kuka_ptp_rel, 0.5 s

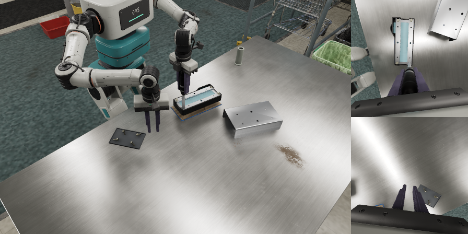R joints 80 52 -75 84 -97 96 -101, 519 -338 915, 0 0 -100, -74 -67 0, 22. L joints 80 -12 -65 58 65 -108 141, 491 -87 947, 2 3 -100, 98 -21 1, 31. Torso joints 346. Base. Camera 1042 -914 1745, -41 58 -70, 81 59 1

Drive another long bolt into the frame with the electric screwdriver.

R: PTP_REL {A1 0.07, A2 -0.12, A3 -0.02, A4 0.09, A5 -0.05, A6 0.10, A7 0.20}
L: PTP_REL {A1 -6.82, A2 -4.03, A3 12.53, A4 0.71, A5 -15.73, A6 -6.58, A7 -4.89}
L: GRIP(13.6)
